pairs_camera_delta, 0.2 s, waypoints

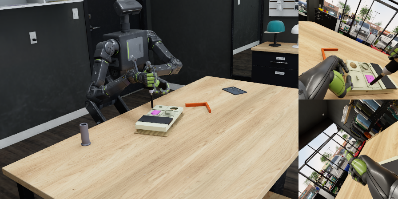R 64 -132 1862, 96 -5 -27, -25 26 -93, 0, tips 65 95 80, 22 36 73, 5 31 68, -11 30 67, -28 41 73. L 66 -32 2028, -14 77 -62, -98 -1 21, 2, tips 18 -35 106, 18 -60 108, 7 -44 74, -10 -40 66, -22 -39 59. Base. Camera 731, -6 -94 -32

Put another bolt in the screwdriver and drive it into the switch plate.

R: position x=+0 y=+2 z=+4 rotation rx=+0.1 ry=-0.1 rz=+0.2 thumb thumb_x=-1 thumb_y=+0 thumb_z=+0 index index_x=+0 index_y=+3 index_z=-4 middle middle_x=+0 middle_y=+3 middle_z=-7 ring ring_x=+0 ring_y=+2 ring_z=-4 little little_x=+0 little_y=+0 little_z=-1 | L: position x=+1 y=+0 z=+0 rotation rx=-0.1 ry=-0.4 rz=+0.0 grip=-1 thumb thumb_x=+0 thumb_y=+0 thumb_z=+0 index index_x=+0 index_y=+0 index_z=+0 middle middle_x=+0 middle_y=+0 middle_z=+0 ring ring_x=+0 ring_y=+0 ring_z=+0 little little_x=+1 little_y=+0 little_z=+0 | base forward=+1 left=+0 turn_left=+0.0
